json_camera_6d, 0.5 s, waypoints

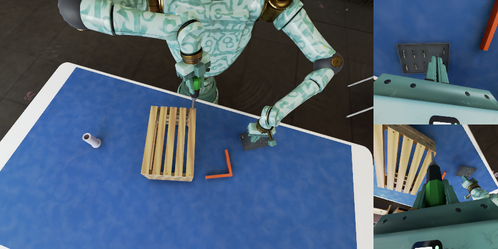R 37 -138 661, 15 60 79, 79 -55 26, 34. L 337 75 896, -2 52 85, -100 -4 0, 2. Base. Camera 910, 2 -40 -92
{"right": {"position": [0.037, -0.138, 0.661], "rotation": [-0.588, -0.584, 0.560, 0.794, -0.548, 0.261], "gripper": 0.034}, "left": {"position": [0.337, 0.075, 0.896], "rotation": [-0.037, 0.851, -0.524, -0.999, -0.045, -0.001], "gripper": 0.002}, "base": [0.000, 0.000, 0.000]}

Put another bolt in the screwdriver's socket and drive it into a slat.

{"right": {"position": [0.037, -0.136, 0.665], "rotation": [-0.587, -0.585, 0.560, 0.795, -0.549, 0.260], "gripper": 0.024}, "left": {"position": [0.333, 0.064, 0.869], "rotation": [-0.357, 0.696, -0.623, -0.925, -0.357, 0.131], "gripper": 0.000}, "base": [0.000, 0.000, 0.000]}
